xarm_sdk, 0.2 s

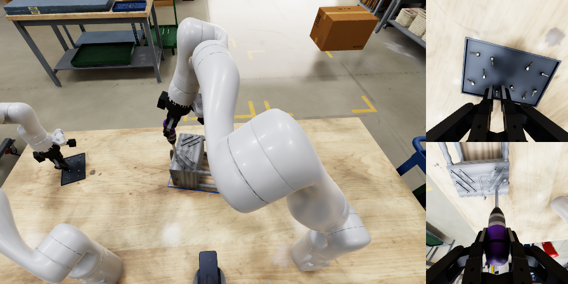R 391 99 325, 10 36 -93, -97 26 0, 33. L 478 612 28, 0 0 -100, -86 -51 0, 12. Camera -84 -5 821, 63 -4 -77, -7 -100 0
right.set_servo_cartesian([391.5, 98.5, 325.1, -179.8, 22.0, -104.8])
right.set_gripper_position(329)
left.set_servo_cartesian([477.8, 612.4, 28.2, 179.8, 0.0, -59.4])
left.set_gripper_position(118)

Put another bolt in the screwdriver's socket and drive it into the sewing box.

right.set_servo_cartesian([391.0, 98.1, 323.6, -179.8, 21.9, -104.8])
right.set_gripper_position(217)
left.set_servo_cartesian([477.9, 612.4, 27.2, 179.8, -0.1, -59.4])
left.set_gripper_position(119)
